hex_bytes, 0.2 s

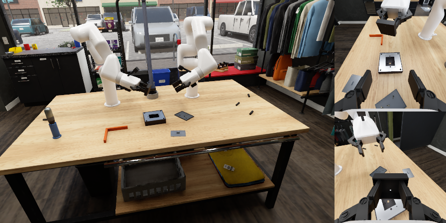R -150 401 1113, 92 36 -17, -20 4 -98, 44. L 44 413 1152, -87 47 -15, -17 0 99, 76. Camera 629, -2 45 89, 100 4 0

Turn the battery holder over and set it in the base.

77C7DE8806C76B98AF7EC67F8037847EF633809989
